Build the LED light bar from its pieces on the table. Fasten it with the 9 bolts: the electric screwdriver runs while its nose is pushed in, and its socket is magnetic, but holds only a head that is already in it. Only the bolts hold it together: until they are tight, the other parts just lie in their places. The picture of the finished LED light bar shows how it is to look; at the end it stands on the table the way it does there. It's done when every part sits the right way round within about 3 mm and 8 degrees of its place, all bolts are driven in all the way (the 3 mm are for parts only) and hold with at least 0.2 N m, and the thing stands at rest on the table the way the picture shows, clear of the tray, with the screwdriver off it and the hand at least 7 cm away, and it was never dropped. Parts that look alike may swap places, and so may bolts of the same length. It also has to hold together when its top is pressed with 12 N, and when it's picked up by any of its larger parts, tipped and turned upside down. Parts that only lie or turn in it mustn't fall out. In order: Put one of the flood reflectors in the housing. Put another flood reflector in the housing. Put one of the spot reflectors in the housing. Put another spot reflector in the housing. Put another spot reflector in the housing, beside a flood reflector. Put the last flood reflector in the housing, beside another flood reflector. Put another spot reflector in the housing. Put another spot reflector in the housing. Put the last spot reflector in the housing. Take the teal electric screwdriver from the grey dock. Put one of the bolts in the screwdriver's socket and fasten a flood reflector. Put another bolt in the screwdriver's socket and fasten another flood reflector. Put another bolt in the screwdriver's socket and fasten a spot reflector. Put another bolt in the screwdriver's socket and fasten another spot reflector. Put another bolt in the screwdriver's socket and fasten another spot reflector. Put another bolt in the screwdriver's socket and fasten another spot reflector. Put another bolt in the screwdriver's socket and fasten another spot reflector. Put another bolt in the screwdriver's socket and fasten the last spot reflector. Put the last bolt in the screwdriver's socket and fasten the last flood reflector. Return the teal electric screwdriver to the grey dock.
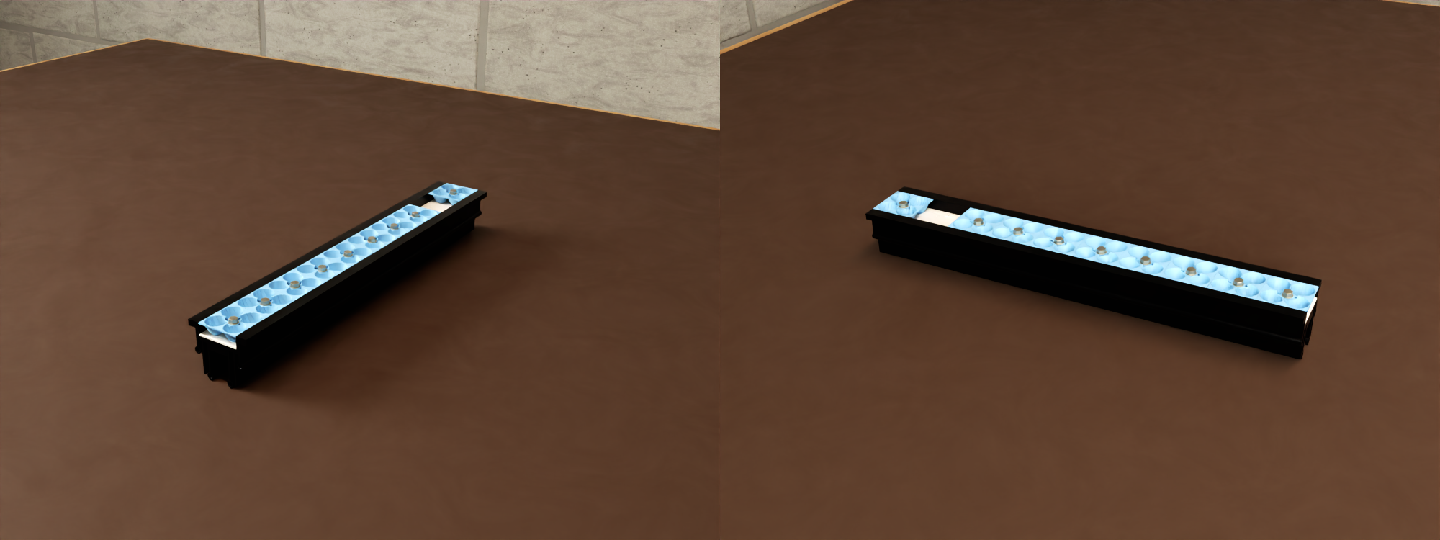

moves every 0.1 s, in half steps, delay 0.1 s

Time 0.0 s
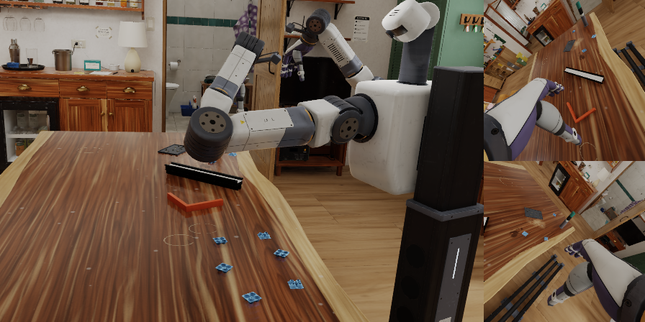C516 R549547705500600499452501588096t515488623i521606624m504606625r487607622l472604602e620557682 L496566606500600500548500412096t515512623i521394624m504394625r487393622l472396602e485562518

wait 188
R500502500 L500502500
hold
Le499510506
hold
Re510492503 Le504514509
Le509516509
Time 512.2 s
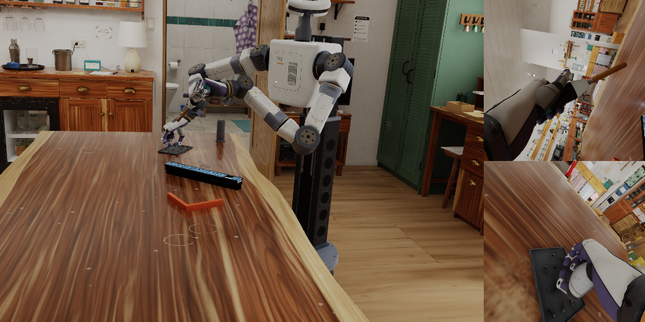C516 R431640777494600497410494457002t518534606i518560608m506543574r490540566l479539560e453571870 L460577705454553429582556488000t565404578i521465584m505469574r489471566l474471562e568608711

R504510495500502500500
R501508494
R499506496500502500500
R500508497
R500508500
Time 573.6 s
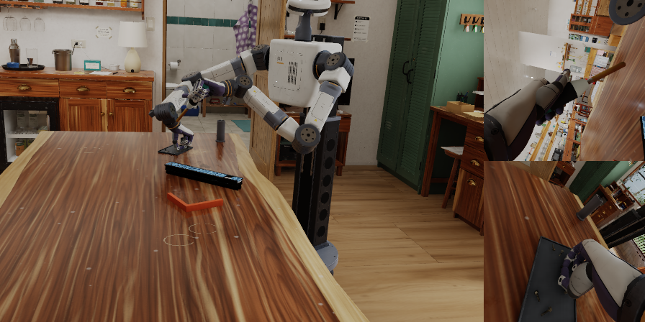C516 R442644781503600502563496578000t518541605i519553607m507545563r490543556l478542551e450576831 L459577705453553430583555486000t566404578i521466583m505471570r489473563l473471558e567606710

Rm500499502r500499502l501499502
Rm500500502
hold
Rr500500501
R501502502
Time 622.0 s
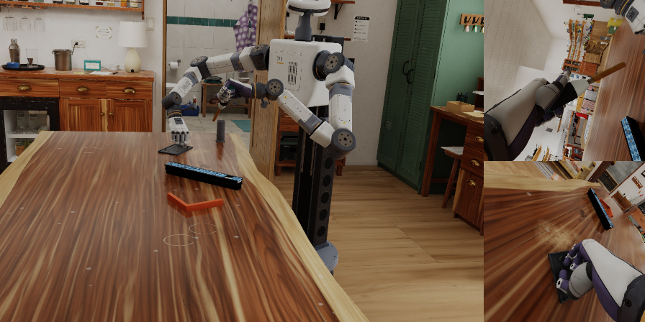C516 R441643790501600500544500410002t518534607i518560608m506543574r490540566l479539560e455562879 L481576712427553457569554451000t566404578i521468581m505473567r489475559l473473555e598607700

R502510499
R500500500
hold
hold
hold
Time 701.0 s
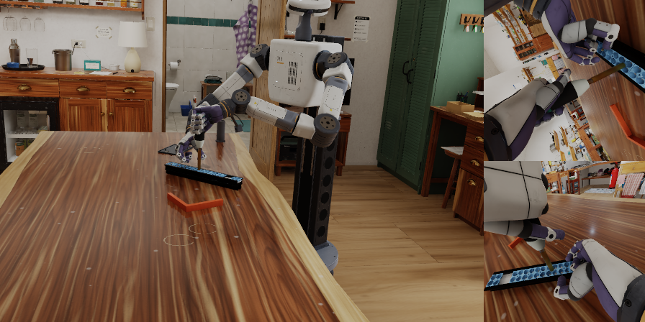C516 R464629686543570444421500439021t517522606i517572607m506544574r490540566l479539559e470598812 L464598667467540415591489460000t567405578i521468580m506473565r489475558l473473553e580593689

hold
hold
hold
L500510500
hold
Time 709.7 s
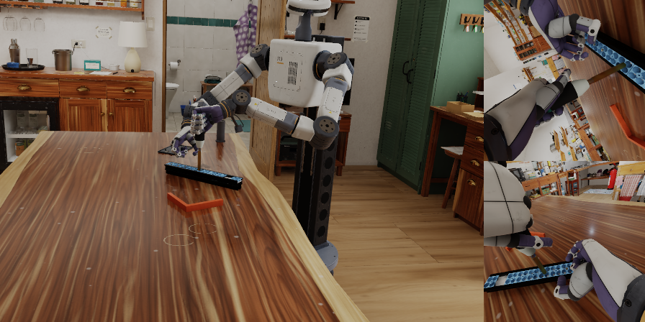C516 R457623694542571443420500440016t517525606i517569608m506544574r490540566l479539559e465595818 L465598667466540415591491460000t567405578i521468580m506474565r489475557l473473552e581596691

R473482576512514504500i501493500 L527504483510500520500
R479488588517518507500t500503500 L529506482511500522500
R482498599520522508500t499494499i500498499m500500499r500500499e487496571 L527508483511498522500
R484504602522524507500t500497499i501495498m500500497r500500497l500500498 L526510484510498520500
R489502601525526507500t500500498i501492497 L524510485510500520500
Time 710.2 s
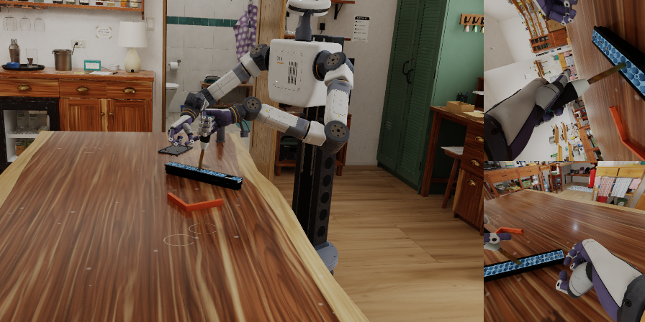C516 R451621714531580448412503453006t517531606i518561607m507544574r490540566l479539559e461595832 L471599663460542419591510460000t567405578i521468580m506474565r489475557l473473552e590599692

R490498600525526507500i501494498m500500497r500500497l501500497 L524512485510500520500
R488496600523526508500t501504499m500500497r500500497l501501498 L526516484512500521500
R485500599523526508500t500504499m500500497l501501498 L526516484511500519500
R485500599525526507500t500499502i499505503m500500503r500500502l500500502e491482546 L519512489507500517500
R488498600525526507500t500500502m500500505r500499503l500499504 L513506494505498511500
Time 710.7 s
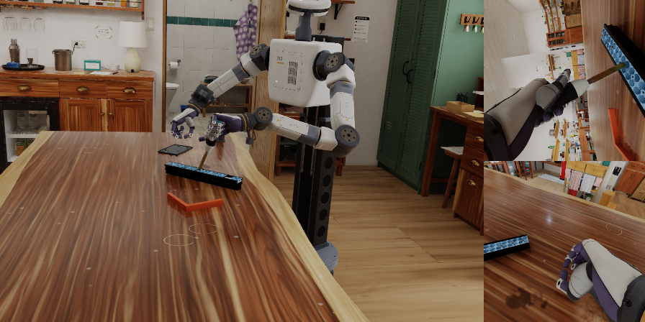C516 R446621744512592462402504478000t518535604i519555605m507544569r490540562l479540556e460592850 L477601660451542423587531462000t567404578i521468580m506474565r489475557l473473552e601604696

R489498601525526507500 L508498497
R488500604525526507500r500500502 L504490499
R487502605525526507500e496476547 L503474500
R488502607525526507500r500501501 L504462502
R488508600523524508500 L495460523505498504500
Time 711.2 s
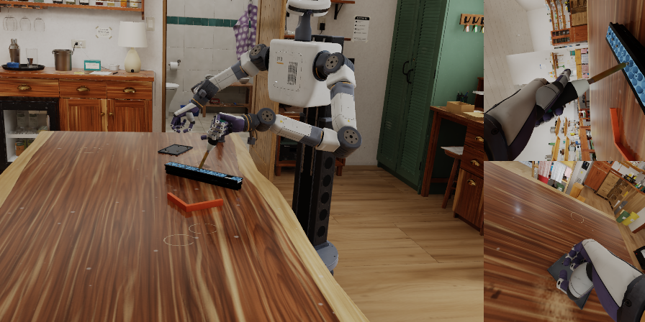C516 R443621768500598478400500499002t518534606i518559608m507544574r490540565l479539560e459588860 L478599659451542423587533463000t567405578i521468580m506474565r489475557l473473552e602604696

R485518589522524507500 L483468552512496506500
R484528578520522503500 L474476577516494508500
R487538568517518500500 L474478587517492510500
R489548554514514500500 L476478591520490510500
R493556545512514499500 L476476591521490512500
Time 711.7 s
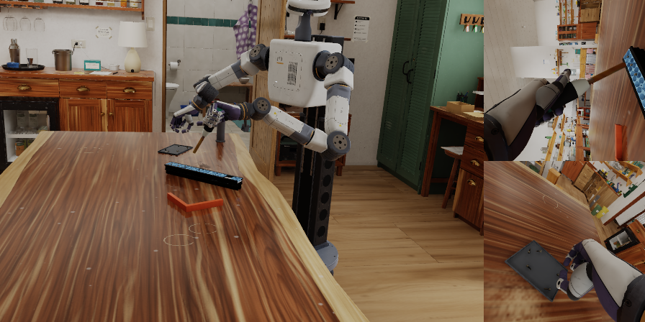C516 R439627790494600495402495517002t518534606i518559608m507544574r490540566l479539560e460585870 L474592675452547426586543471000t567405578i521468580m506474565r489475557l473473552e594610704

R494554533510510500500e507504510 L477476588520490510500
R495544523507506500500 L479478581519492509500e456516551
R496530512 L484482563515494507500e470504524
R501516504500502500500 L489488540509496506500e481498508
R503508500 L494494519
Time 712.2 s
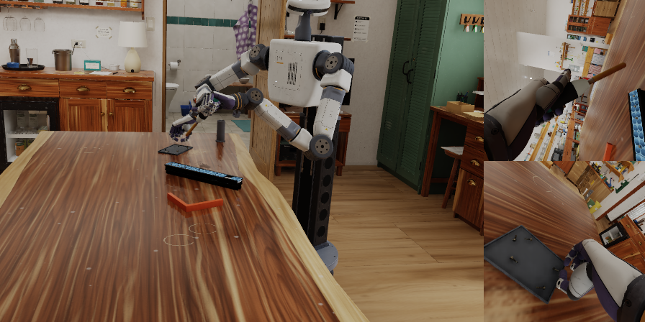C516 R438638797494600502403494523002t518534606i518559608m507544574r490540566l479539560e462586873 L468587695453553430583553484000t567405578i521468580m506474565r489475557l473473552e582617719

R502502499
hold
hold
L500500500503500500500
hold
hold
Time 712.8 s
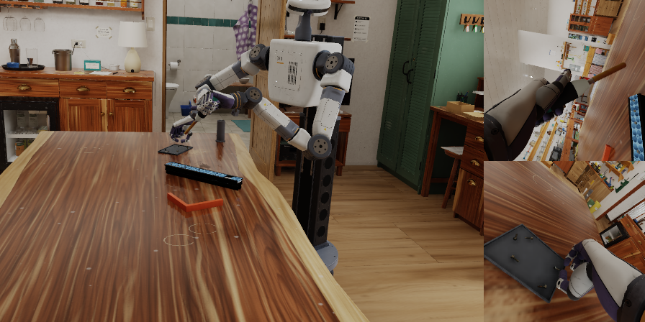C516 R438639797494600502403494524002t518534606i518559608m507544574r490540566l479539560e463586873 L468587696452554431582555486000t567405578i521468580m506474565r489475557l473473552e580617720

L501498502
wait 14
R500502500
R499506496
R498510494
R498510494
R498508494
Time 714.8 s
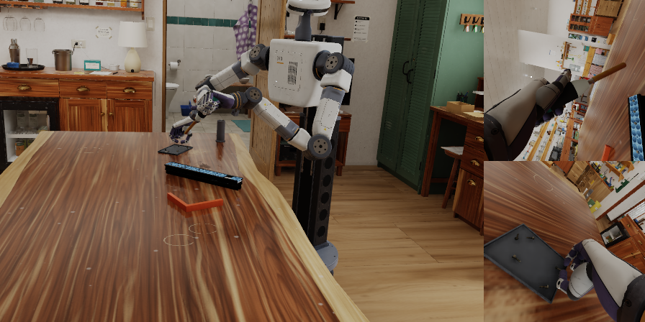C516 R438640796494600502403494524002t518534606i518559608m507544574r490540566l479539560e463587872 L468587696452554431582555486000t567405578i521468580m506474565r489475557l473473552e580617720

R498508494
R497506495
R499506498
R500508500
R501510502
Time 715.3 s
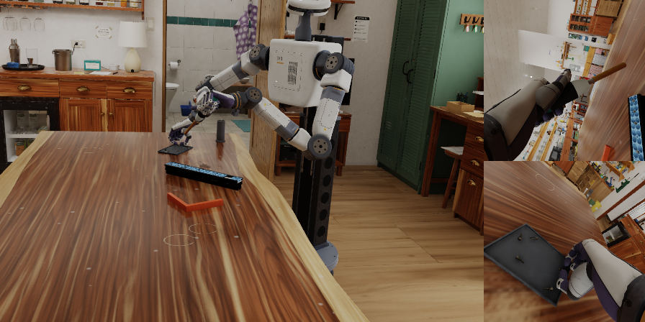C516 R437642795494600502403494524002t518534606i518559608m507544574r490540566l479539560e463588871 L468587696452554431582555486000t567405578i521468580m506474565r489475557l473473552e580617720

R500510500
R500510500
R500500500
hold
Rt500499501
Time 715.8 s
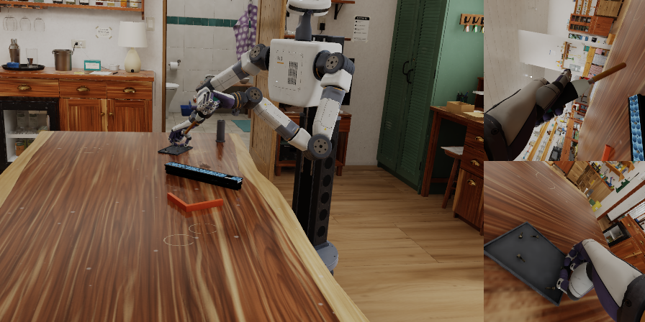C516 R437643795494600502403494524002t518535606i518560608m507544574r490540566l479539560e464588871 L468587696452554431582555486000t567405578i521468580m506474565r489475557l473473552e580617720

hold
hold
hold
Rt499499501
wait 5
Rt500499501
hold
hold
hold
R500504503
hold
hold
Rt500501500i500499499
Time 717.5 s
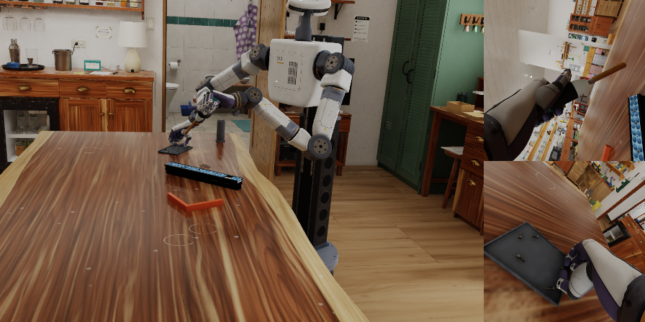C516 R437643795494600501403494524002t518534606i518560608m507544574r490540566l479539560e464588871 L468587696452554431582555486000t567405578i521468580m506474565r489475557l473473552e580617720

Rt500503498i501496498m500500499r500500499l500500499
Rt500505497i501494497m500500497r500500497l500500497
R500502500t500505498l501500497
Rm500500497r500500497
R500500500t500503500i500498500m500500497r500500497l501501498
R500502500m500500497l500500498
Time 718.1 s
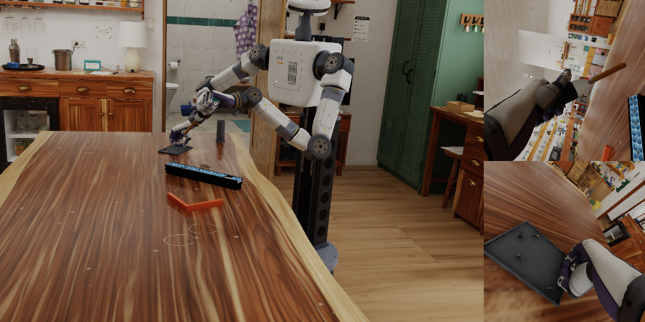C516 R437644795494600502403494524000t518540604i519554605m507544570r490540562l479539557e464589871 L468587696452554431582555486000t567405578i521468580m506474565r489475557l473473552e580617720

R500504500t500503499i500497499m500500497r500500497l500500498
R500506500m500500497r500500497l500500498
Rt500502500i500497500m500500497l500501498
Rt500501500i500498500m500500497r500501498l500501498
R500504500l500501498
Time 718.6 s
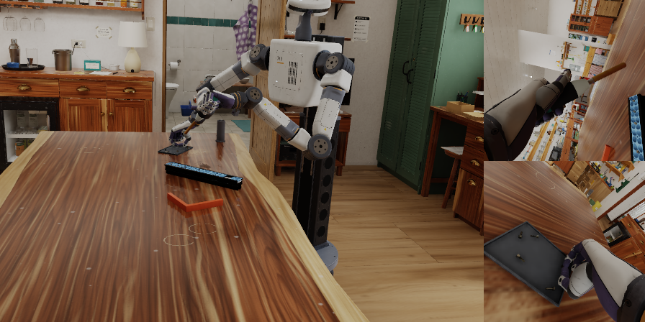C516 R437644795493600501403493524000t518540604i519554606m507544566r490540558l479540553e464589871 L468586697452554431582555486000t567405578i521468580m506474565r489475557l473473552e580617720

Rt501503499i501497499m500501498
Rr499501499l500501499
Rt501504499i501496498l500501499
R501502502
Rr500501499
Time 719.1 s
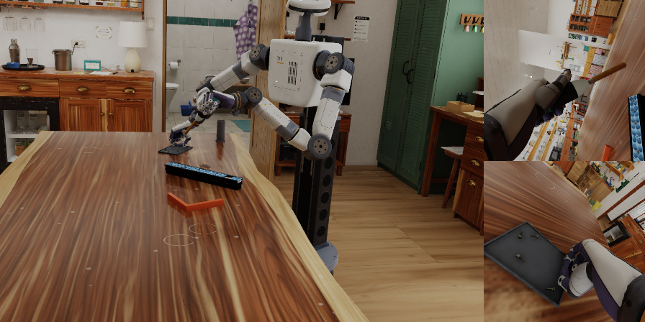C516 R437644795493600501403493524000t518540604i520554606m507545563r490541557l478542551e464589871 L468587697452554431582555486000t567405578i521468580m506474565r489475557l473473552e580617720

hold
Rr500502499
R500504500
hold
Re586596497
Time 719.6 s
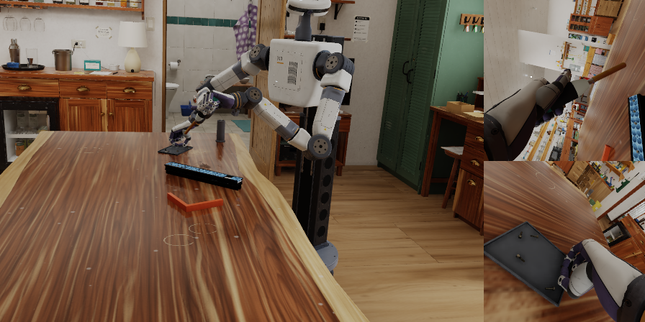C516 R437644795494600501403493524000t518540605i520554606m507545563r490543556l478542551e464589871 L468586696452554431582555486000t567405578i521468580m506474565r489475557l473473552e580617720

hold
Rt500502500i500496499
Rt500501500i500497499m500500501r500499501l501499501
Rm500499502r500499502l501499502
Rm500499503r500499503
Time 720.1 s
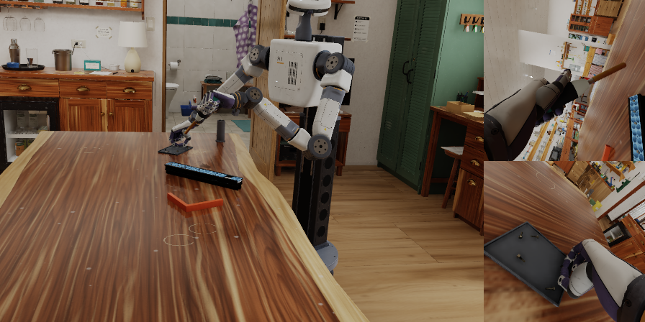C516 R437644795494600501403494524000t518540605i519553607m507545564r490543556l478541551e474600871 L468586696452554431582555486000t567405578i521468580m506474565r489475557l473473552e580617720

Rl500500502
R501504502l500500501
R501502502
R501500502m500500501 L499500498e502494489
R502490499500498500500 L495502496e503490480
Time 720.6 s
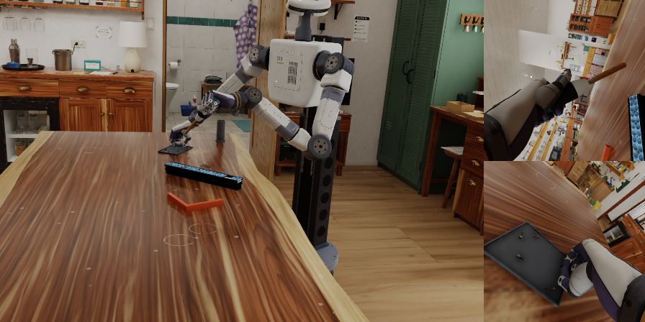C516 R437644795494600501403494524000t518540605i519553607m507544566r490542559l478541553e474600871 L468587696452554431582555486000t567405578i521468580m506474565r489475557l473473552e580617720

R503474493497496500500 L489504495e499488478
R504456478490488500500 L488504496
R505438459481478501500t500503499i501497498 L492502499
R507434444474470499500i501496498m500501499r500500499 L494502502
R505442435471464494500t500504499m500501498l500500499 L493504505
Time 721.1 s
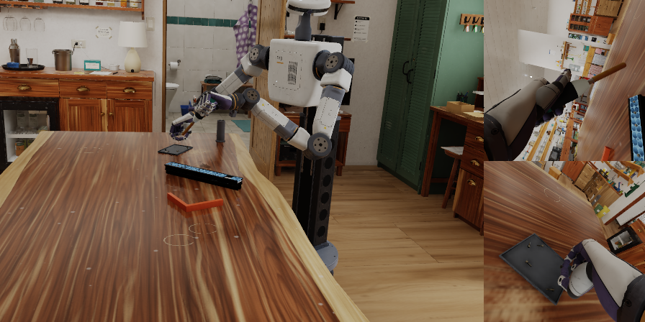C516 R438634788494599492401495513000t518540605i519553607m507544567r490542559l478541553e473598872 L465588695452554431582555486000t567405578i521468580m506474565r489475557l473473552e580615717

R503462429470462489500i501495497r500501498l500501498 L493506505e499500498
R504482426468462486500t500505498m500500497r500501498 L496508505e501498492
R504492423468460483500i501494497 L496506505e502494486
R503492422467460482500r500500499 L495506503e502494486
R502492420467460482500l500500499 L495506503
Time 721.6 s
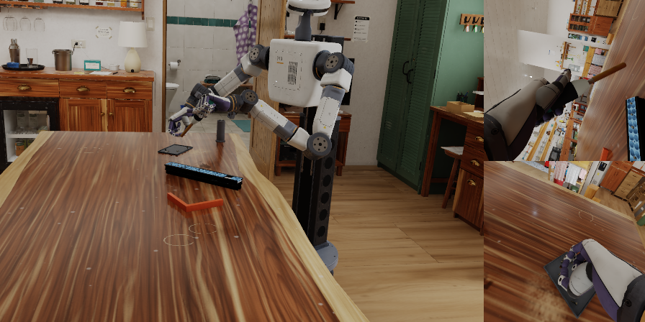C516 R440626768513593467402506479000t518541606i520553607m507545563r490543557l478542552e470596872 L464590697452554431582555486000t567405578i521468580m506474565r489475557l473473552e579615716

R503496422467460482500 L496508505
R501498423466460483500 L496506508
R500500424467462482500 L495504506
R499498422466462480500 L495502503
R499494420467462482500 L497504502
